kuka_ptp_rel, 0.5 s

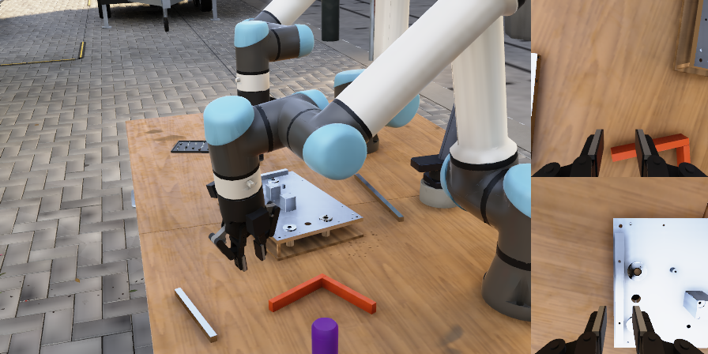R joints 20 0 124 124 90 7, 414 -151 886, 0 0 -100, -23 97 0, 27. L joints -6 10 117 118 78 -75, 525 285 854, -13 -22 -97, -92 -35 20, 32. Camera 708 1235 1393, -21 -90 -38, -97 24 -4

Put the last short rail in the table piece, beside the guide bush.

R: PTP_REL {A1 0.00, A2 -0.13, A3 -0.10, A4 -0.23, A5 0.00, A6 0.00}
L: PTP_REL {A1 3.96, A2 4.01, A3 1.39, A4 12.71, A5 10.12, A6 -2.39}
